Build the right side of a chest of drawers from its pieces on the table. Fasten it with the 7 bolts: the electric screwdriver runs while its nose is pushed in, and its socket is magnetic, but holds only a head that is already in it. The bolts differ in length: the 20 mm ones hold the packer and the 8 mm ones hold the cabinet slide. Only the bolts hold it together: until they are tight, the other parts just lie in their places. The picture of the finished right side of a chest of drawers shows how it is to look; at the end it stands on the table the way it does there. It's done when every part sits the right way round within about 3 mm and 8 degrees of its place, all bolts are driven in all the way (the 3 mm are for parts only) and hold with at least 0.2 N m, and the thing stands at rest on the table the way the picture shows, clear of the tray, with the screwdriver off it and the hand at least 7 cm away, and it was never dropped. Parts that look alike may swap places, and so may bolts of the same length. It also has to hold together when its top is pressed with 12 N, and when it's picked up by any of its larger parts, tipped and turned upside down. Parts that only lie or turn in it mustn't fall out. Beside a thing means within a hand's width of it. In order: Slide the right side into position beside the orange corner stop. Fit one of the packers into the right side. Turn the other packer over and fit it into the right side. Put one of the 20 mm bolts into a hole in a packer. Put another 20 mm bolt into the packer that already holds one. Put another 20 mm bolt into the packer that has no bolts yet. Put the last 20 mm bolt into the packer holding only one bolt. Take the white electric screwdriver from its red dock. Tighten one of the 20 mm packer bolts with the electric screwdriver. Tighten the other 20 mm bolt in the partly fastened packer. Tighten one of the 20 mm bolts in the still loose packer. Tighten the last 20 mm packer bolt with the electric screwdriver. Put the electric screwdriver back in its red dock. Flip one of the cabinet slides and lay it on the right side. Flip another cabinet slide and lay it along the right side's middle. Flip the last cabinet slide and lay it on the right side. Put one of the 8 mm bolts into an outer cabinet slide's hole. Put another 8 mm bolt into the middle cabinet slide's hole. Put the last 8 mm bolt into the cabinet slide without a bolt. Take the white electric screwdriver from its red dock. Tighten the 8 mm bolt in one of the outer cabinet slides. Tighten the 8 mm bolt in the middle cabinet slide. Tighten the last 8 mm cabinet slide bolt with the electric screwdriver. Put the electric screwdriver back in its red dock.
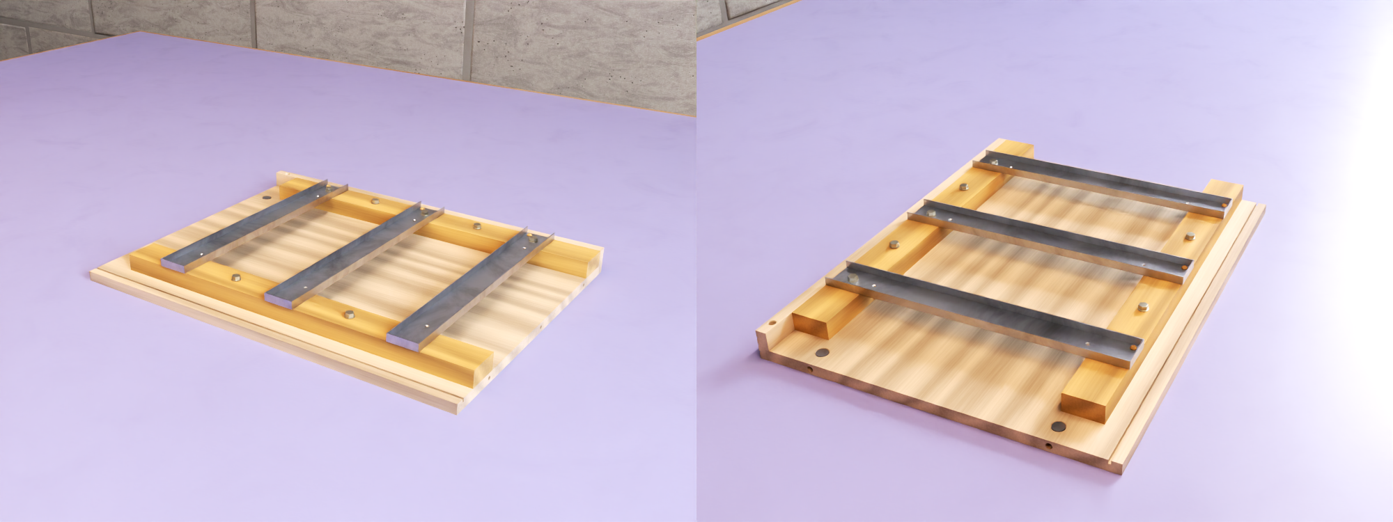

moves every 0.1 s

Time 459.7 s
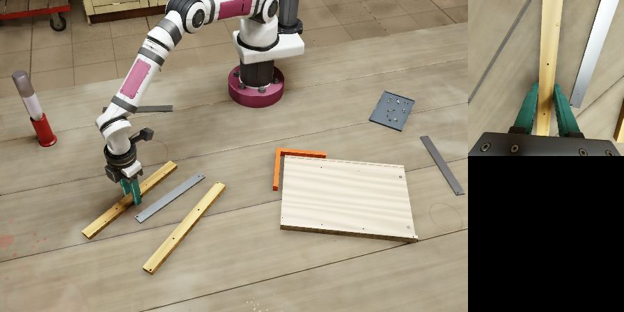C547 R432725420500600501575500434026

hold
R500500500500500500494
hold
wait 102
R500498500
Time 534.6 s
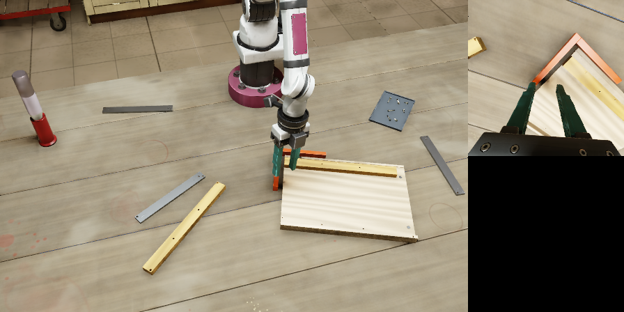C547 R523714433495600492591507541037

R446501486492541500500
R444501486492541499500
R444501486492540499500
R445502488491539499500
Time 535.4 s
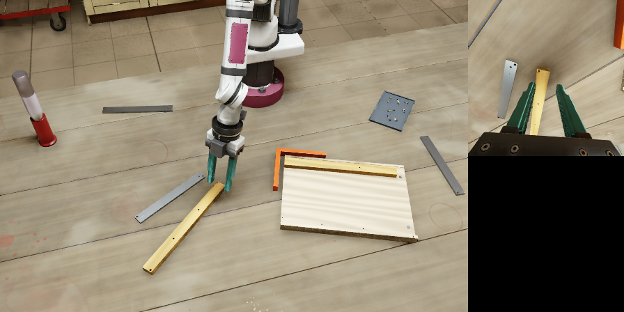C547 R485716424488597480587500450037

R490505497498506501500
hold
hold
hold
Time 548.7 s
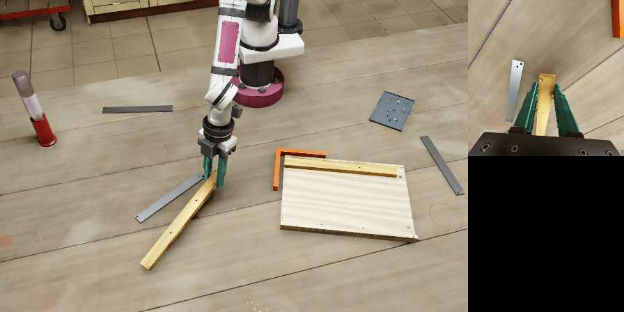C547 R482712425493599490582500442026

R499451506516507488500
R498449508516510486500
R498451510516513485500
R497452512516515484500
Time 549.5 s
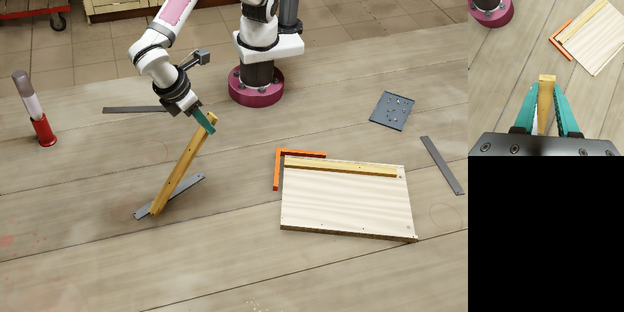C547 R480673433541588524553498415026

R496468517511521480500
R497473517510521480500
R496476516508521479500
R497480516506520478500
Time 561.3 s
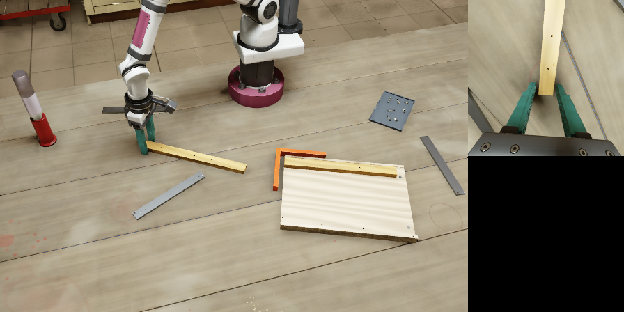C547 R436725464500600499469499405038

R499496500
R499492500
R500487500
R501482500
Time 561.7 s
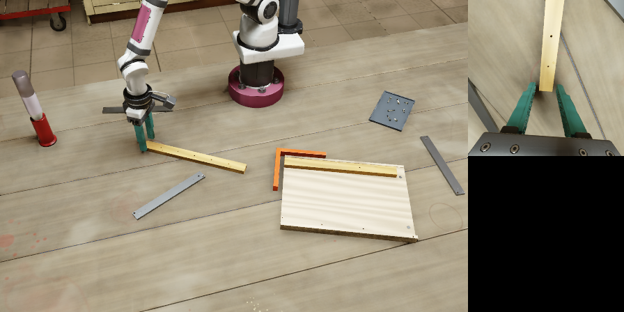C547 R436721464500600499469499405038

R502480499
R508482496
R517487491
R527493487
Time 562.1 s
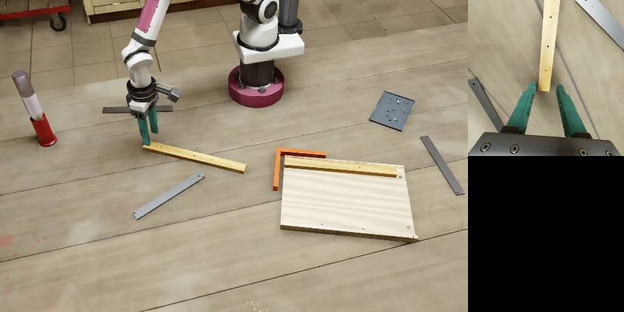C547 R440714461500600499469499405038

R536498484
R543502483
R547504485
R544505489
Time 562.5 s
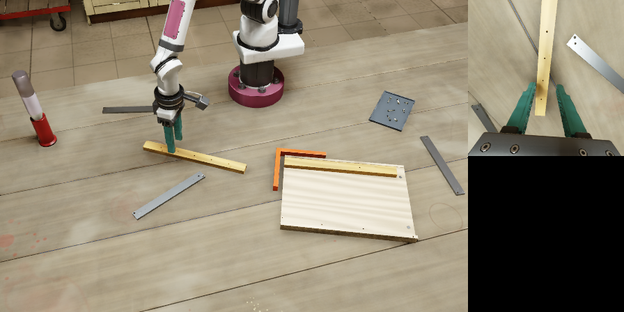C547 R458715455499600500469499405038

R536507493
R526507495
R515507497
R507505499
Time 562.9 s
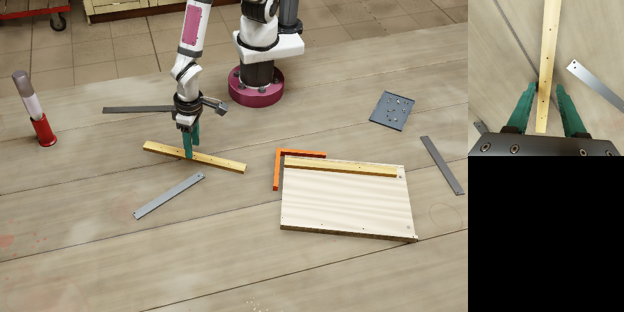C547 R467717453500600499469499405038

hold
hold
hold
hold
hold
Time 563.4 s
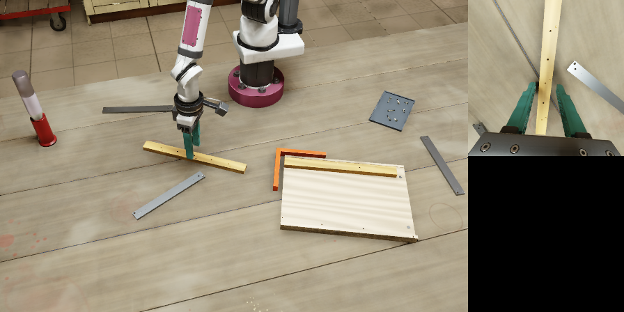C547 R467718453500600499469499405038

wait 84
R500501500
R500504501
R500507501
R500511501
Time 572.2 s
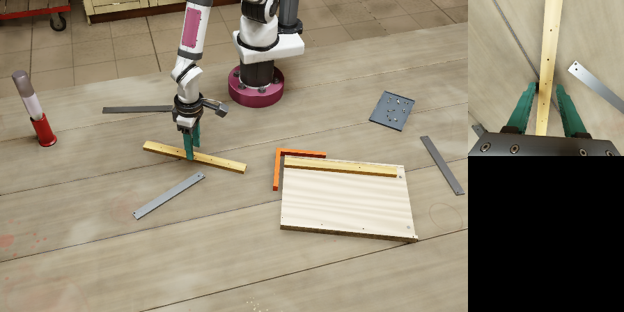C547 R467719454500600499469499405038

R500512501
R500509500
R500505500
hold
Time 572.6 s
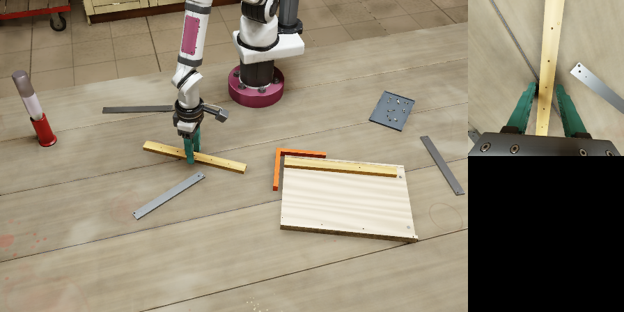C547 R467723454500600499469499405038

hold
R500500500500500500494
hold
hold
R500500500500500500494
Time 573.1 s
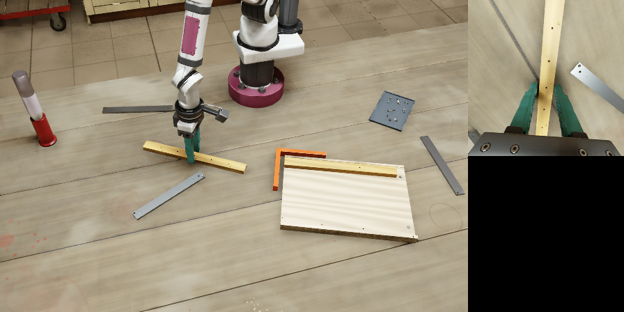C547 R467723454500600499469499405032

hold
R500500500500500500494
hold
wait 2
R500499500500500500494
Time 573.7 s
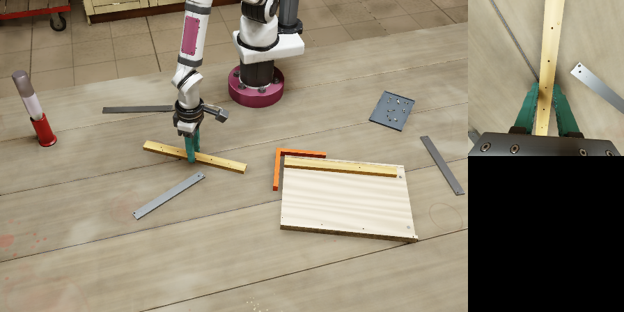C547 R467723454500600499469499405026

hold
R500500500
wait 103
R500499500
R500496500
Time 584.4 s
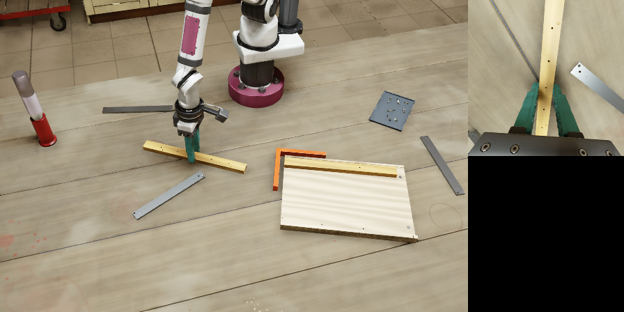C547 R467723454500600499469499405026

R500492500
R500486500
R501481500
R502477500
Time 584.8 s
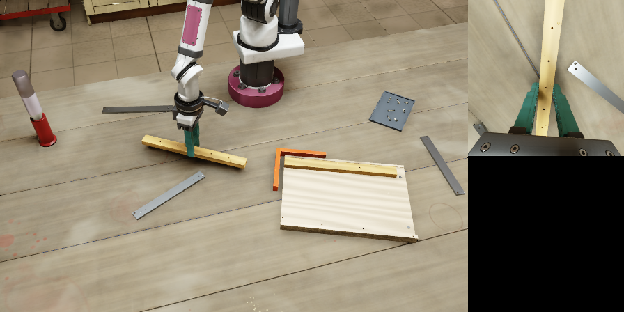C547 R468717454500600499469499405026

R505478498501499499500
R513483493
R522489487500498500500
R531493482500497500500
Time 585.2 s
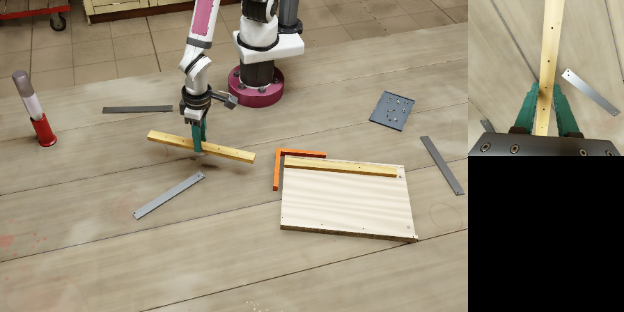C547 R474710450500600500471500404026

R537496478500497499500
R541499474499497499500
R543501471499497499500
R543501469499497499500
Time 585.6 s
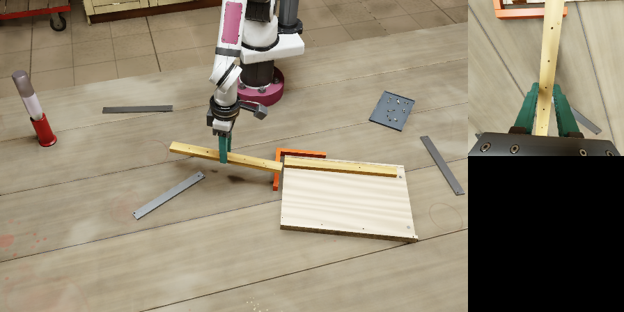C547 R491709439499600500476500403026

R543501467499496499500
R543501467
R543501468499497499500
R542501469499497499500
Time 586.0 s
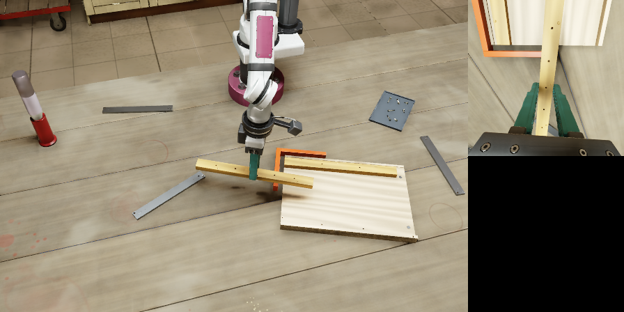C547 R509710426499600500480500402026

R542502470499497499500
R543502471499498498500
R544501472499498498500
R544502473499498499500
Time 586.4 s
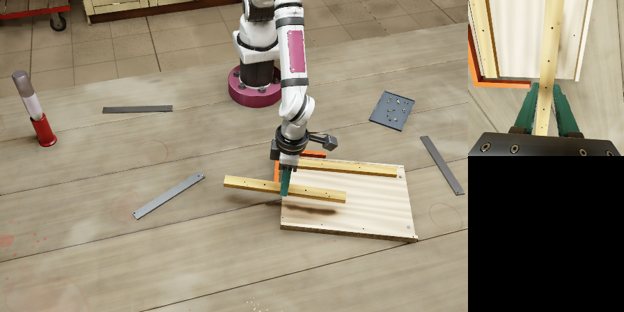C547 R526710415500600500483500401026

R544503473499497499500
R544504474
R545504476499498499500
R545505477
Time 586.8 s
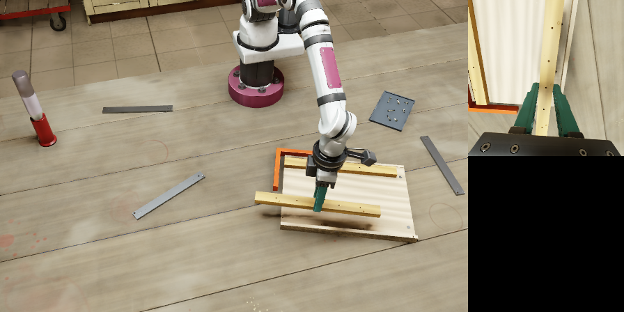C547 R544711405499600500486500401026

R542507479499498499500
R533509484
R524510489
R513509493
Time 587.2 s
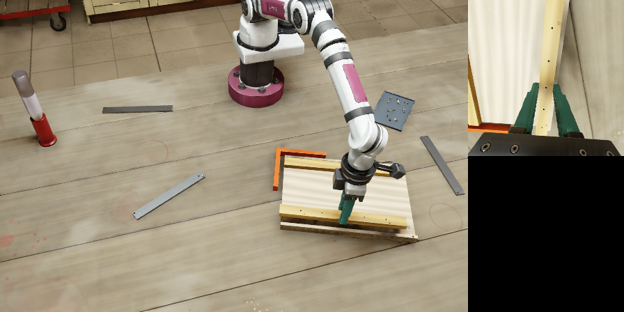C547 R557715399500600500487500401026

R505508496
hold
hold
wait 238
R500501500
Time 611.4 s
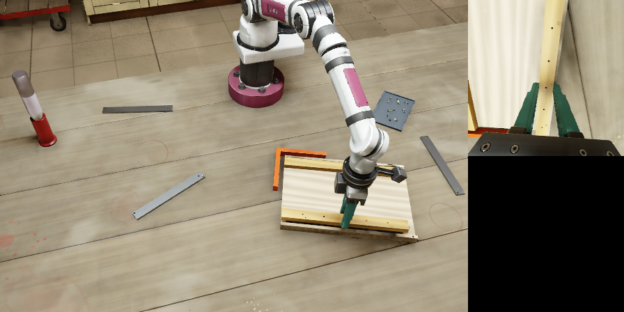C547 R557716399500600499488499401026

R500503501
R500506501
R500508501
R500507500
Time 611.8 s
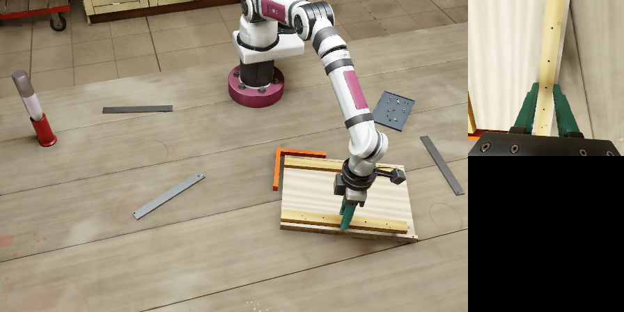C547 R557719399500600499488500401026

R500505500
R500503499
hold
R499500499
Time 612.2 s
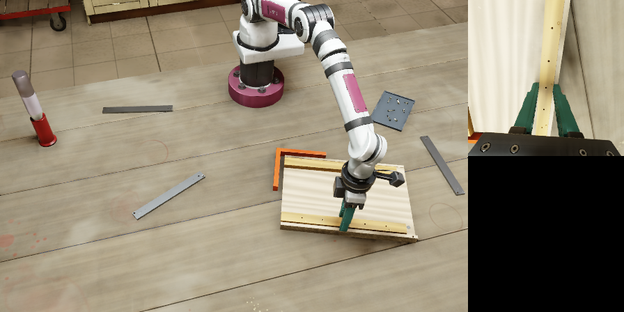C547 R557720399500600499488500401026

hold
hold
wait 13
R501500500
R502500500
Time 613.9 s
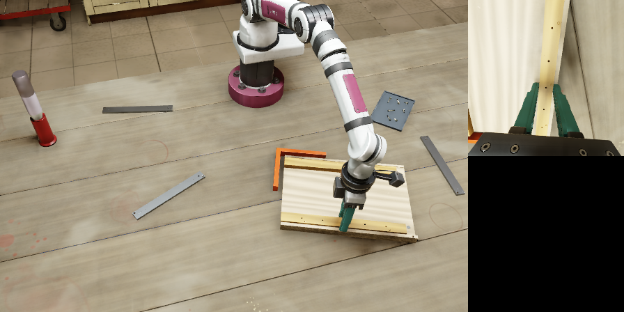C547 R557720399500600499488499401026

hold
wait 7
R500500500500500500514
R500500500500500500506
hold
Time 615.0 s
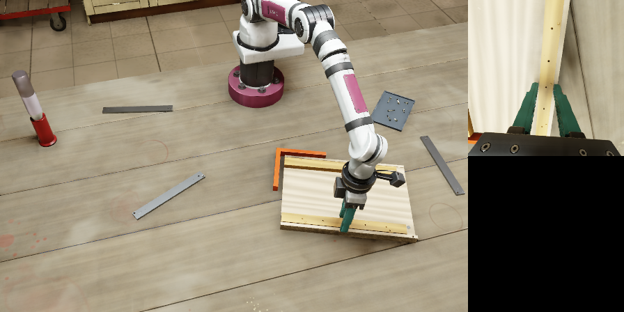C547 R558720399500600499488499401035

hold
hold
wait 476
R500499500
R500497499
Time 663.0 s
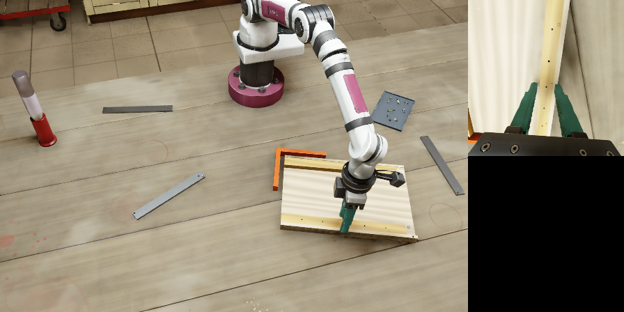C547 R558720399500600499488499401032

R500494499
R499491500
R501488502500499500500
R503487504500497500500
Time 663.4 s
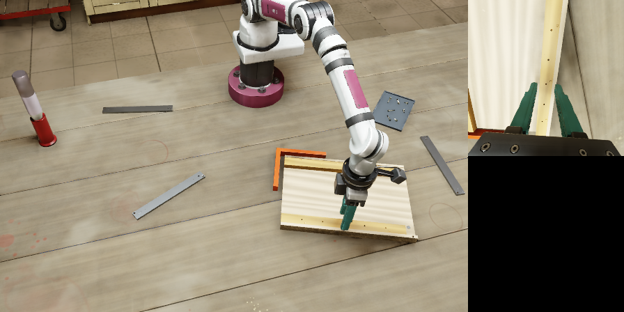C547 R558717399500600499488499401032

R508488508500492500500
R512491513500487501481
R519494520500479501500
R524497528500472501500
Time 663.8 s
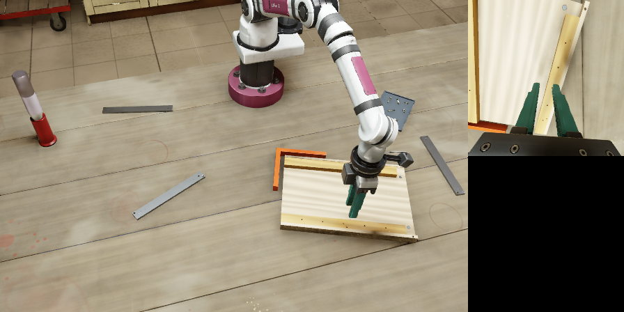C547 R563713404500600499507499400016

R528498535500466502500
R530498539500462502500
R531498542500459502500
R530498543500458502500
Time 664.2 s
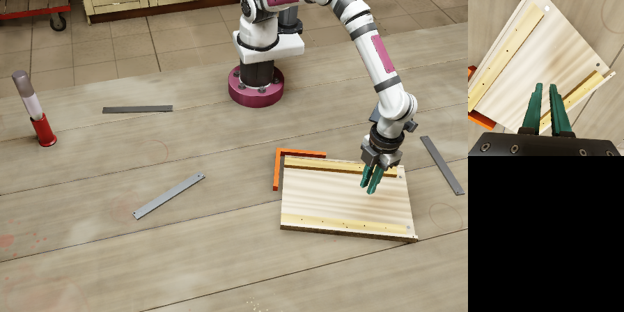C547 R575712420498600497556498417013

R529499544500458501500
R528501544500458501500
R526502544500458501500
R524502544500458501500
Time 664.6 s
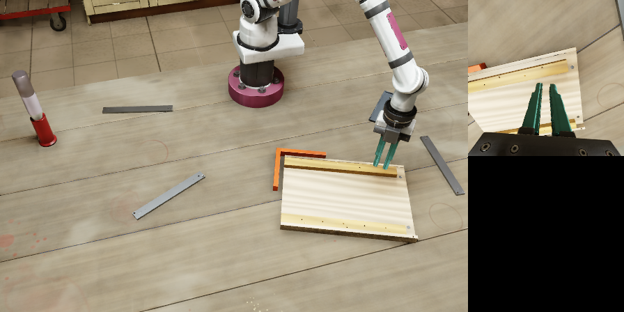C547 R587712438498600494593499464013

R522501543499458500500
R521501542499458500500
R520501541499459500500
R520501541499458500500
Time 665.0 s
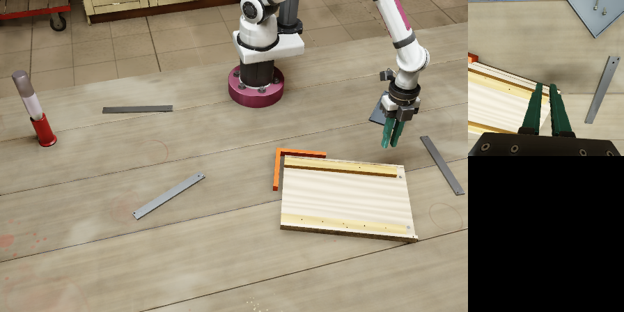C547 R595712456502600491597500523013

R518501541500458499500
R516502542500458499500
R514502542500458499500
R514502543500458499500
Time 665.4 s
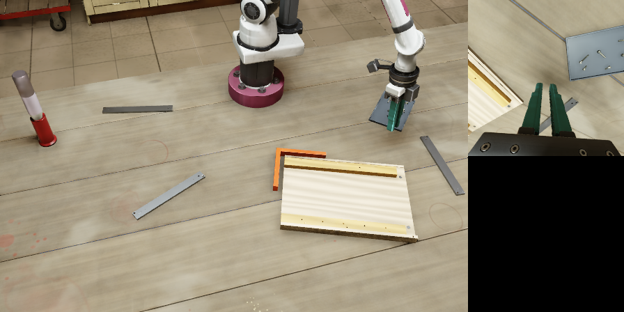C547 R601713474508599492567501574013

R513502542500458498500
R512502541500458498500
R511504539501459498500
R509506536501462498500
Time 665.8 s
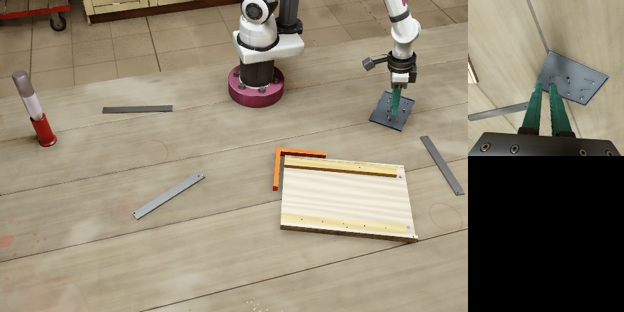C547 R606714490513599497514501599013

R507508530501469498500
R506511523501477499500
R504512515501485500500
R503510507
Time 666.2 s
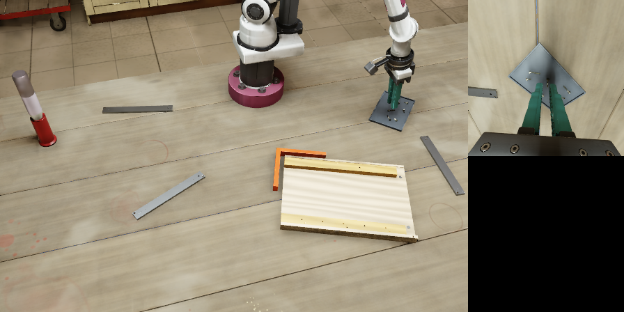C547 R608718500514599503479500598013

R501506502
R501503500500500499500
R500501500
hold
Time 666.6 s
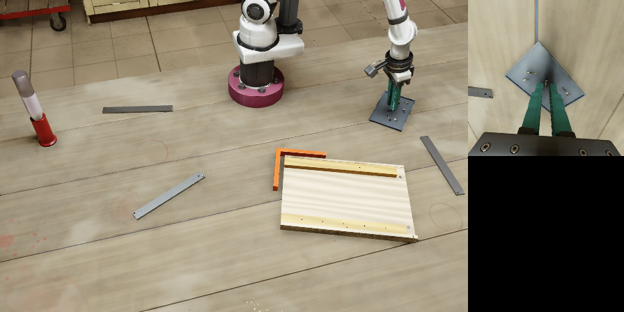C547 R608720501515599503478500597013

hold
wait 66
R500501500
R500507500
R501514500
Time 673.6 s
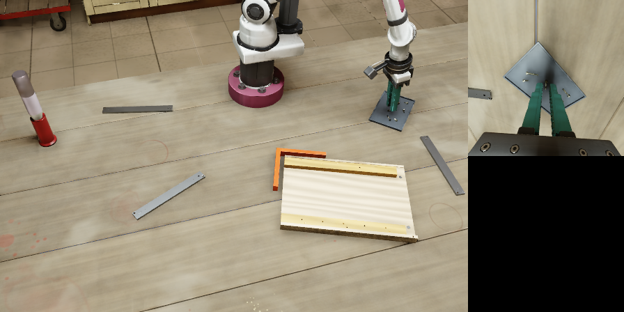C547 R608722501515599503478500597013

R501515500
R500508500
R500502500
hold
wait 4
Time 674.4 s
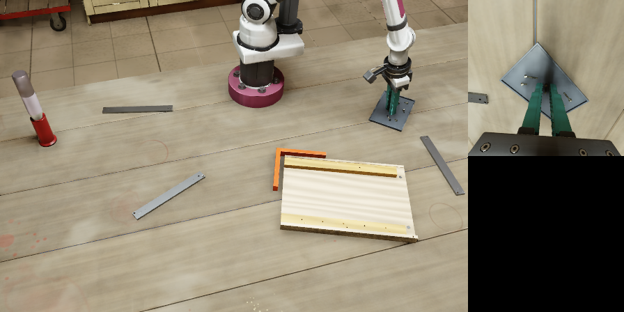C547 R609724501515599503477500597013

hold
hold
hold
hold
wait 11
